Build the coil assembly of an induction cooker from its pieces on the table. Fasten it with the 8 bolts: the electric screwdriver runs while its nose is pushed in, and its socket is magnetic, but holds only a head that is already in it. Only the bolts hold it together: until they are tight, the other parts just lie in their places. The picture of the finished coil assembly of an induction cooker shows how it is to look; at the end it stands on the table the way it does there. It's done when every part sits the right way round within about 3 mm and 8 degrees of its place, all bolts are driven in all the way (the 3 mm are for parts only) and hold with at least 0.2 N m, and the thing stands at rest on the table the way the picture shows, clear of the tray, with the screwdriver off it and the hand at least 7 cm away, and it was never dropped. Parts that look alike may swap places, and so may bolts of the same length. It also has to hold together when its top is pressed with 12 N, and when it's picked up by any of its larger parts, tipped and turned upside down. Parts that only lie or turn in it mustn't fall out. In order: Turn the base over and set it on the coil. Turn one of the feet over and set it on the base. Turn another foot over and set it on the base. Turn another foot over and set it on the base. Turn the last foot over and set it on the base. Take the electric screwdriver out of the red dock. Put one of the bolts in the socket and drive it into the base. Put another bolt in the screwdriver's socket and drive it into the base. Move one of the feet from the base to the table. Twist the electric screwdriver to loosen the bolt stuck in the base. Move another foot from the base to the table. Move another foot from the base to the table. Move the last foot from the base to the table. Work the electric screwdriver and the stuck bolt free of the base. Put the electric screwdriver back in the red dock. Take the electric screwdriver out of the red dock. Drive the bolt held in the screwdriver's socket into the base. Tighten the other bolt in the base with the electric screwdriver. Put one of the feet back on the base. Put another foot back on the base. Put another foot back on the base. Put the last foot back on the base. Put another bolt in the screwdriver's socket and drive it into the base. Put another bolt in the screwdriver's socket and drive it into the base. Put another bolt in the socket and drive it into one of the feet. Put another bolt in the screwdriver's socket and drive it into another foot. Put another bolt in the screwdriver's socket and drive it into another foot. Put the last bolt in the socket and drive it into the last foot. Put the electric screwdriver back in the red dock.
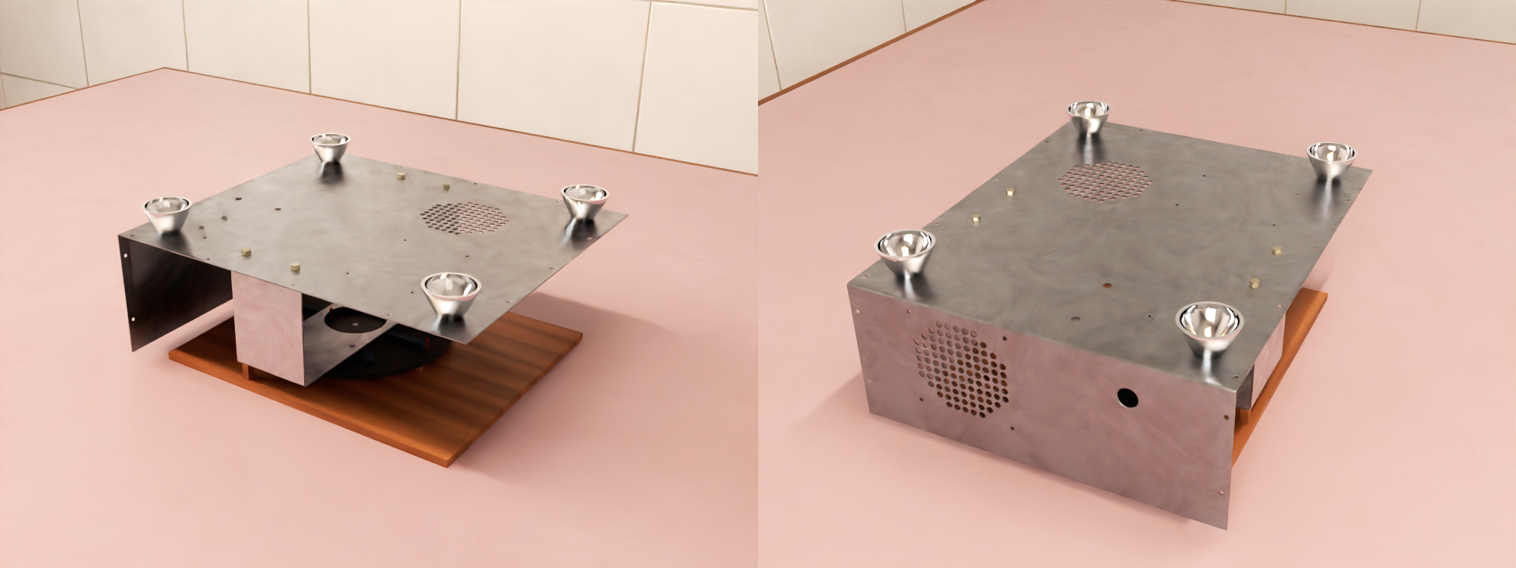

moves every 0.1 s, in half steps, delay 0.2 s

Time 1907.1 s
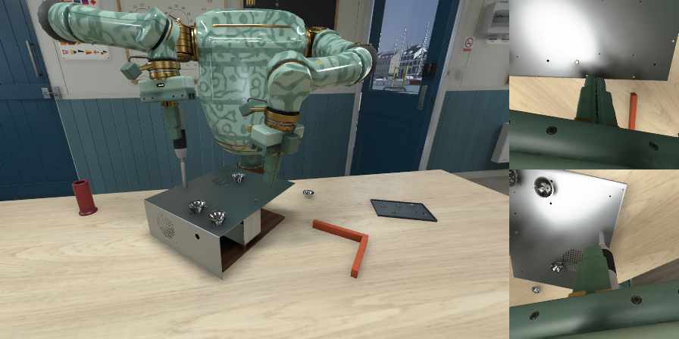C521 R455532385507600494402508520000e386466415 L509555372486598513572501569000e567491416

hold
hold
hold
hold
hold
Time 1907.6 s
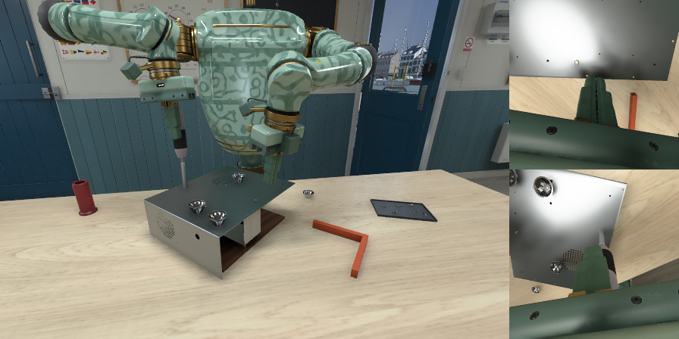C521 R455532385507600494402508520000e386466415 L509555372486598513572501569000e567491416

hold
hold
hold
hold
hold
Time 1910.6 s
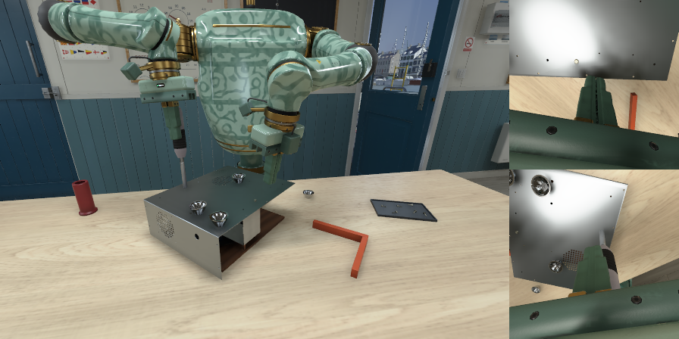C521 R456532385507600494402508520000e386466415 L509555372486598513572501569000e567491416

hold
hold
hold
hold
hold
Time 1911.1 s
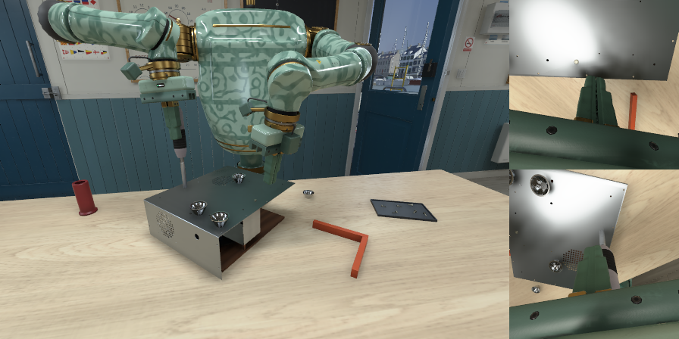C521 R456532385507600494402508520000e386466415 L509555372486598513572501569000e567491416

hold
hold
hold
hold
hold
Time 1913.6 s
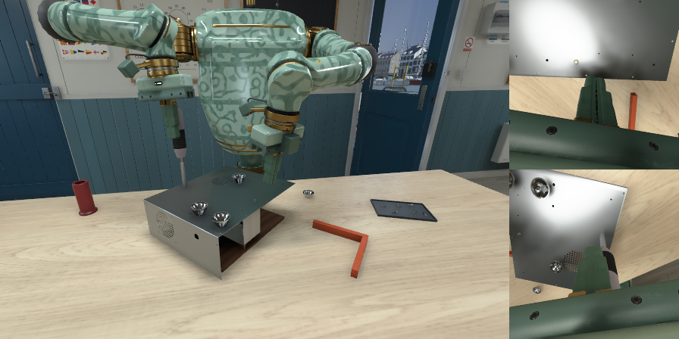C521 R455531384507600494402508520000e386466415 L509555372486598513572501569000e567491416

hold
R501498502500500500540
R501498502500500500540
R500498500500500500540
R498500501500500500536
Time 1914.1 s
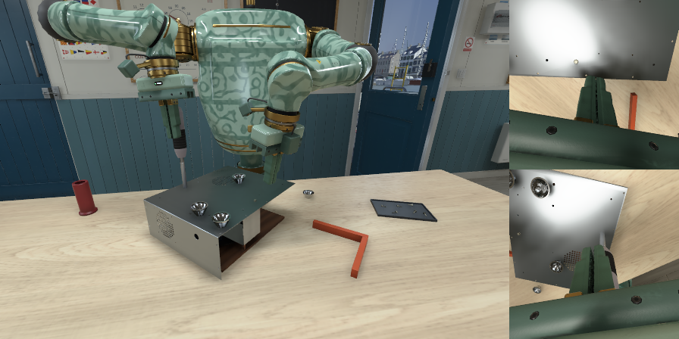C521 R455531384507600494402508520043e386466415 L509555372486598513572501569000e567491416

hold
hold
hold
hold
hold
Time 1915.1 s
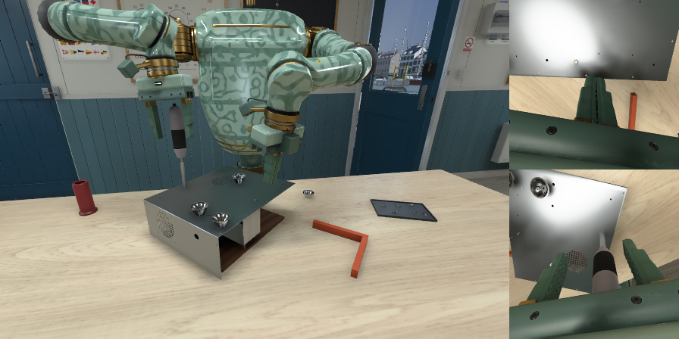C521 R455531384507600494402508520070e386466415 L509555372486598513572501569000e567491416

hold
hold
hold
hold
hold
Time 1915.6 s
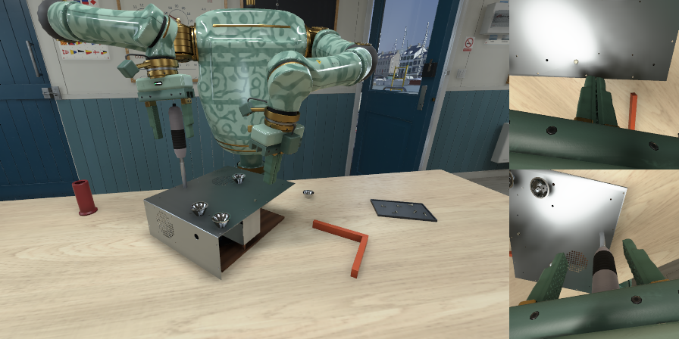C521 R455531384507600494402508520070e386466415 L509555372486598513572501569000e567491416

hold
hold
hold
hold
hold
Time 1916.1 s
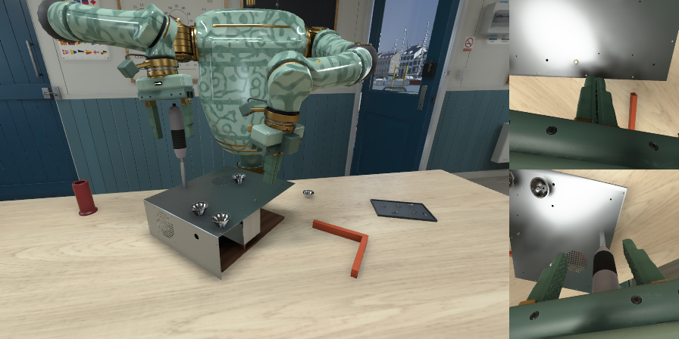C521 R455531384507600494402508520070e386466415 L509555372486598513572501569000e567491416

hold
hold
hold
hold
hold
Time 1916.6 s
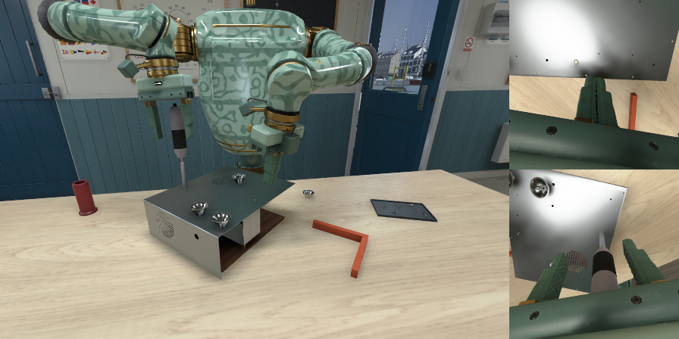C521 R455531384507600494402508520070e386466415 L509555372486598513572501569000e567491416

hold
hold
hold
hold
hold
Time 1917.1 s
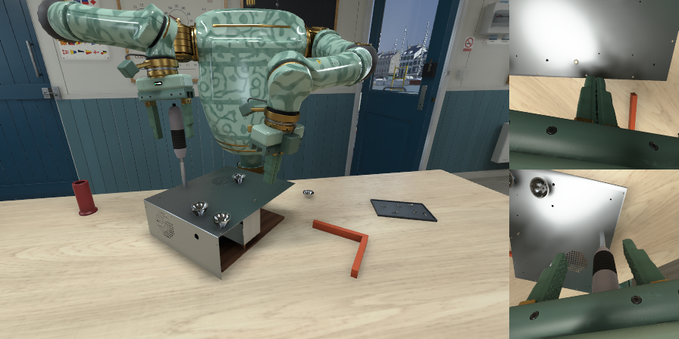C521 R455531384507600494402508520070e386466415 L509555372486598513572501569000e567491416

hold
hold
hold
hold
hold
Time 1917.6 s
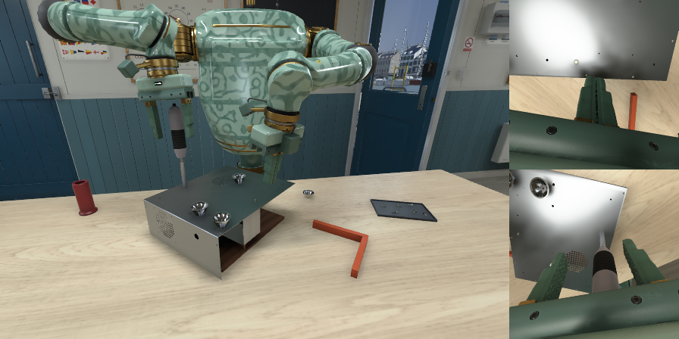C521 R455531384507600494402508520070e386466415 L509555372486598513572501569000e567491416

hold
hold
hold
hold
hold
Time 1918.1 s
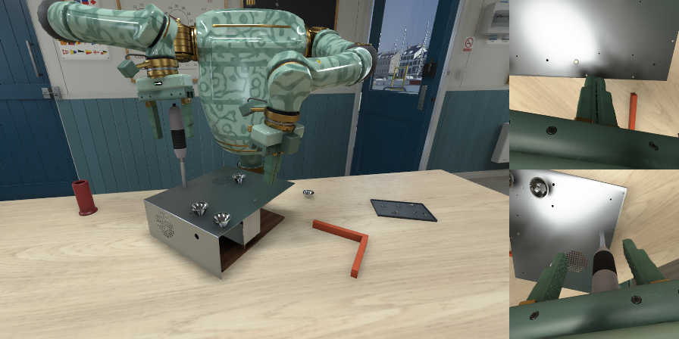C521 R455531384507600494402508520070e386466415 L509555372486598513572501569000e567491416

hold
hold
hold
hold
hold
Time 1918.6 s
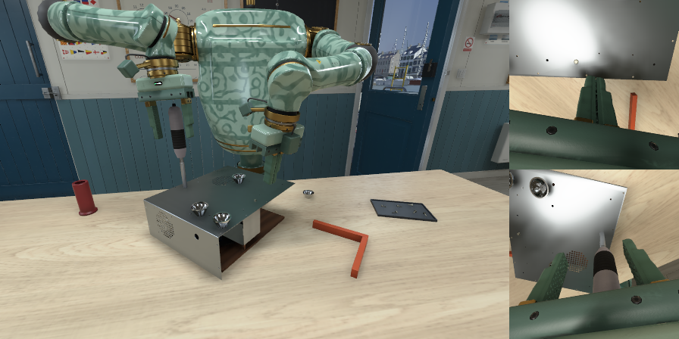C521 R455531384507600494402508520070e386466415 L509555372486598513572501569000e567491416

hold
hold
hold
hold
hold
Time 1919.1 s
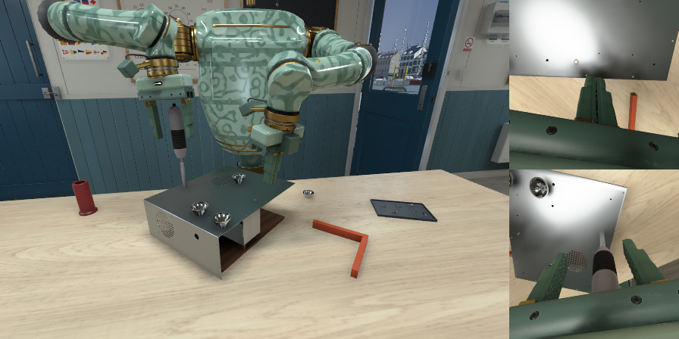C521 R455531384507600494402508520070e386466415 L509555372486598513572501569000e567491416

hold
hold
hold
hold
hold
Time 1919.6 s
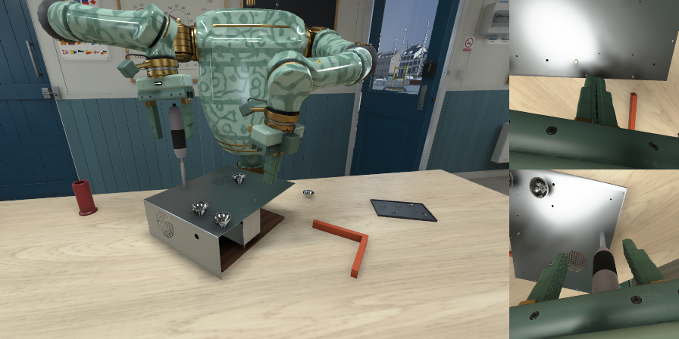C521 R455531384507600494402508520070e386466415 L509555372486598513572501569000e567491416

hold
hold
hold
hold
hold
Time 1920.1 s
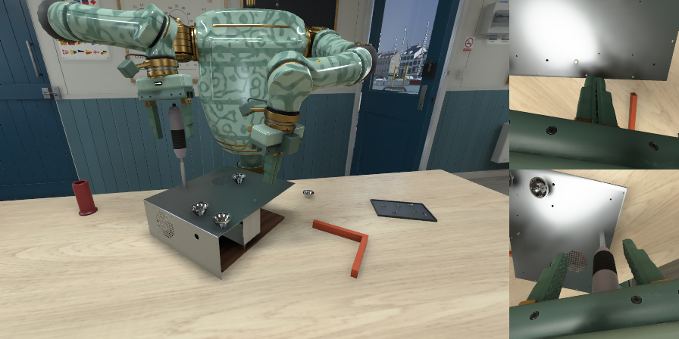C521 R455531384507600494402508520070e386466415 L509555372486598513572501569000e567491416

hold
hold
hold
hold
hold
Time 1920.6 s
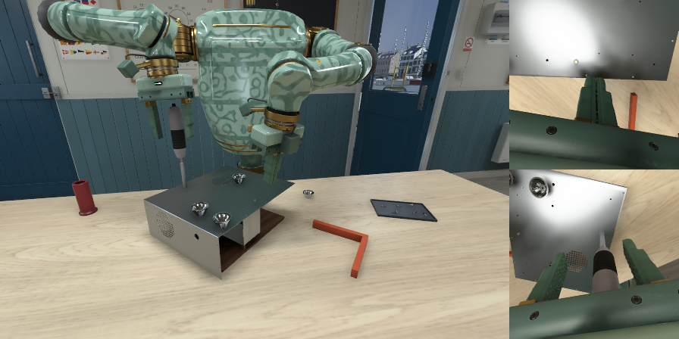C521 R455531384507600494402508520070e386466415 L509555372486598513572501569000e567491416

hold
hold
hold
hold
hold
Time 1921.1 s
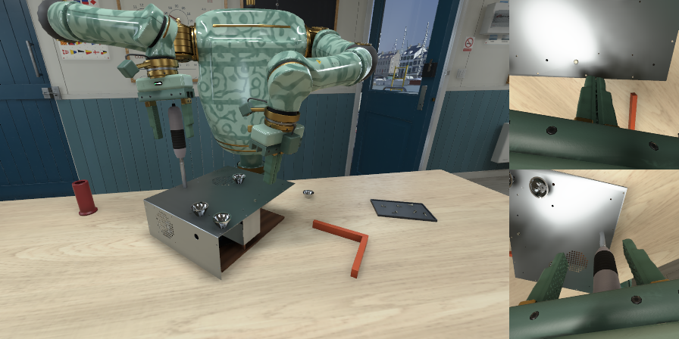C521 R455531384507600494402508520070e386466415 L509555372486598513572501569000e567491416

hold
hold
hold
hold
hold
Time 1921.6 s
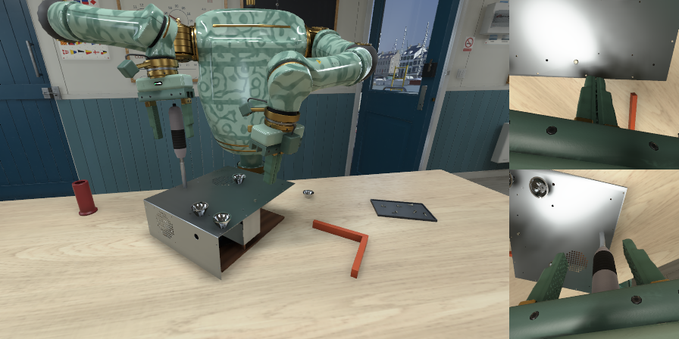C521 R455531384507600494402508520070e386466415 L509555372486598513572501569000e567491416

hold
hold
hold
hold
hold
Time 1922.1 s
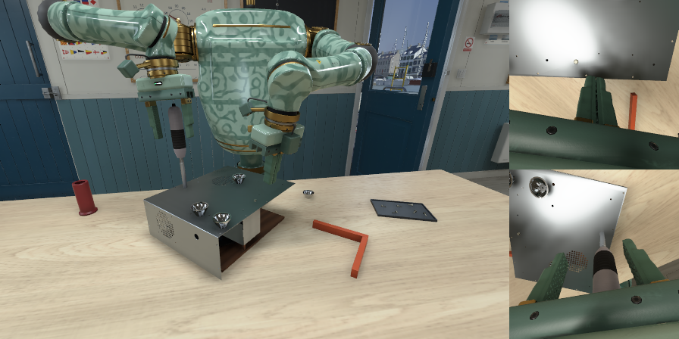C521 R455531384507600494402508520070e386466415 L509555372486598513572501569000e567491416

hold
hold
hold
hold
hold
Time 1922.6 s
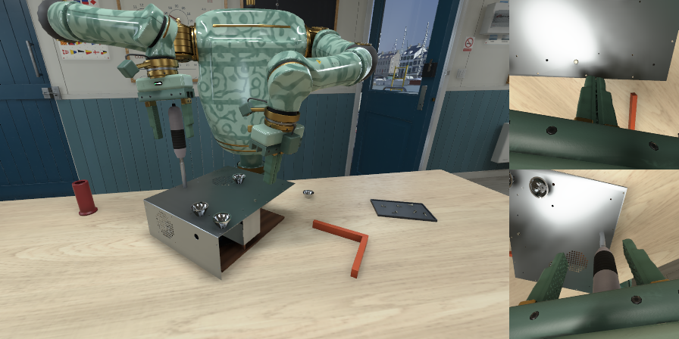C521 R455531384507600494402508520070e386466415 L509555372486598513572501569000e567491416

hold
hold
hold
hold
hold
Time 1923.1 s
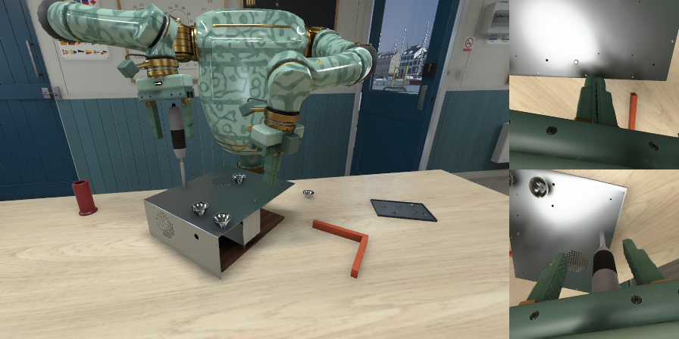C521 R455531384507600494402508520070e386466415 L509555372486598513572501569000e567491416

hold
hold
hold
hold
hold
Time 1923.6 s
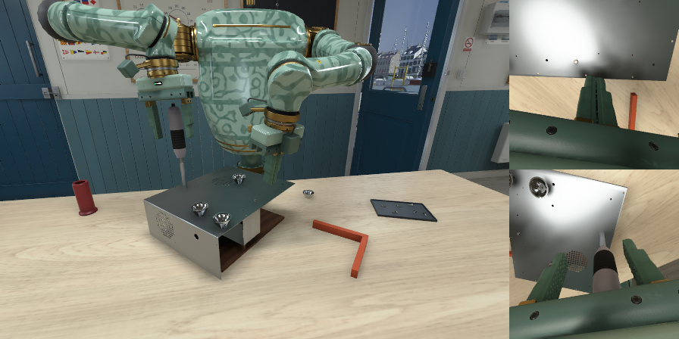C521 R455531384507600494402508520070e386466415 L509555372486598513572501569000e567491416

hold
hold
hold
hold
hold
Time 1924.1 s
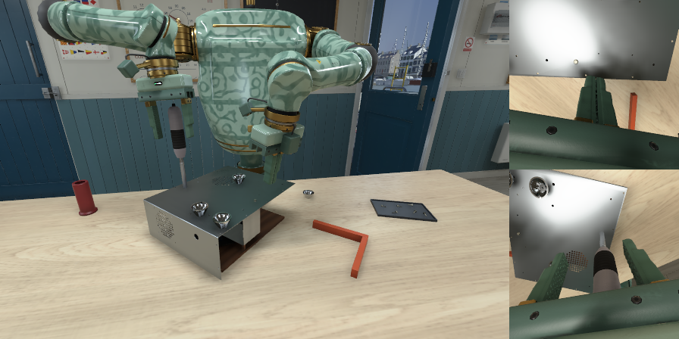C521 R455531384507600494402508520070e386466415 L509555372486598513572501569000e567491416

hold
hold
hold
hold
hold
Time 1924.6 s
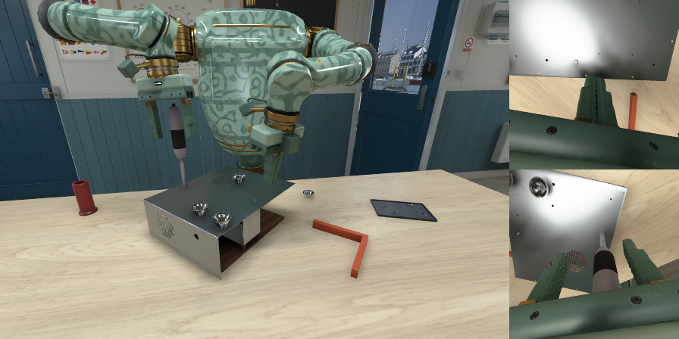C521 R455531384507600494402508520070e386466415 L509555372486598513572501569000e567491416

hold
hold
hold
hold
hold
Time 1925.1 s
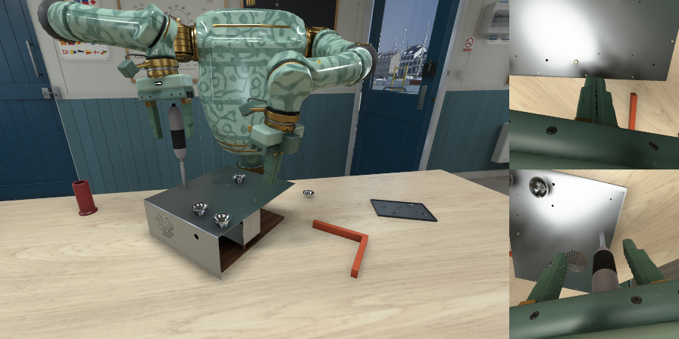C521 R455531384507600494402508520070e386466415 L509555372486598513572501569000e567491416

hold
hold
hold
hold
hold
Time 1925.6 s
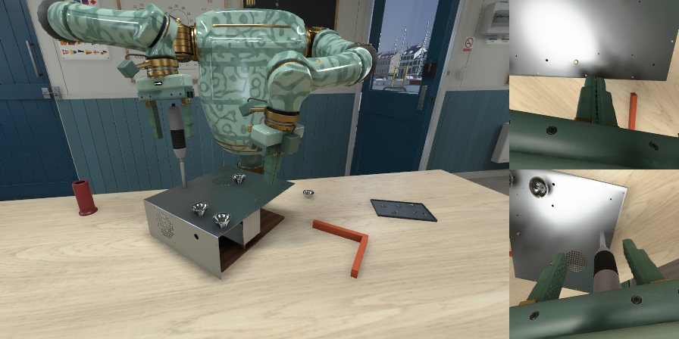C521 R455531384507600494402508520070e386466415 L509555372486598513572501569000e567491416

hold
hold
hold
hold
hold
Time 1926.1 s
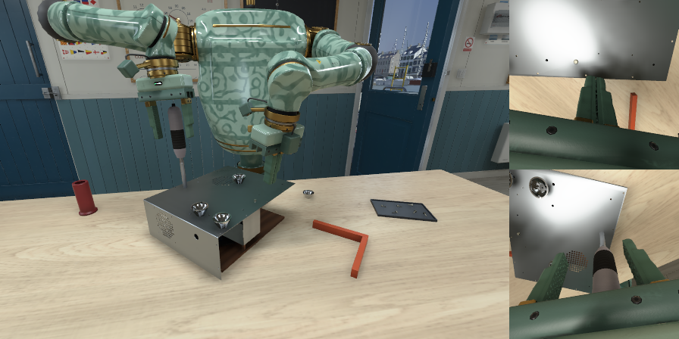C521 R455531384507600494402508520070e386466415 L509555372486598513572501569000e567491416

hold
hold
hold
hold
hold
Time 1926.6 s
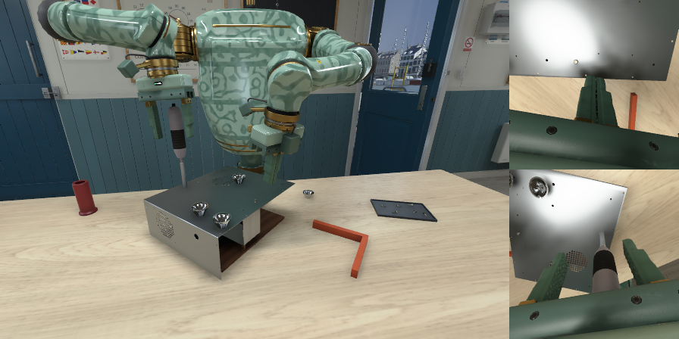C521 R455531384507600494402508520070e386466415 L509555372486598513572501569000e567491416

hold
hold
hold
hold
hold
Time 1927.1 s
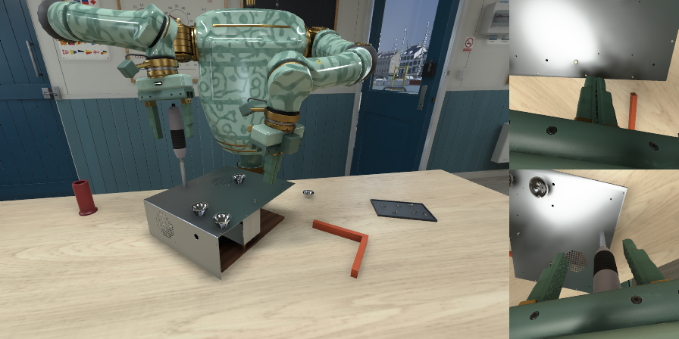C521 R455531384507600494402508520070e386466415 L509555372486598513572501569000e567491416

hold
hold
hold
hold
hold
